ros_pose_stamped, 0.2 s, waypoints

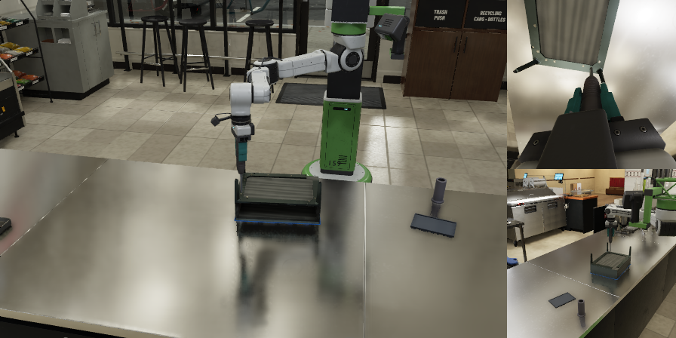R 883 -336 249, 1 -1 -100, 90 44 0, 32. Base. Camera 2366 3 965, -87 -17 -45, -19 98 -1
pose: {position: {x: 0.8828, y: -0.3361, z: 0.2487}, orientation: {x: 0.528, y: 0.849, z: -0.001, w: 0.004}}
gripper: {position: 0.0324}
base: {forward: 0.0000, left: 0.0000, turn_left: 0.000}

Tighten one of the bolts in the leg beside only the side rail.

pose: {position: {x: 0.8831, y: -0.3362, z: 0.2495}, orientation: {x: 0.528, y: 0.849, z: -0.001, w: 0.004}}
gripper: {position: 0.0221}
